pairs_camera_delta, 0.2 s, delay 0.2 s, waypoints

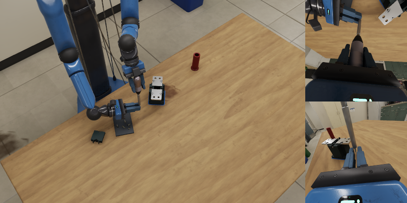R -77 26 1538, 96 -14 24, 25 78 -57, 11. L -67 -64 1405, 20 86 47, 91 -34 24, 39. Base. Camera 1359, -1 -58 -81

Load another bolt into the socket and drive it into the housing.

R: position x=-8 y=+1 z=-2 rotation rx=+0.1 ry=+0.2 rz=-0.1 | L: position x=+2 y=-6 z=-6 rotation rx=-0.5 ry=+0.4 rz=+0.0 grip=-38 | base forward=+0 left=+0 turn_left=+0.0
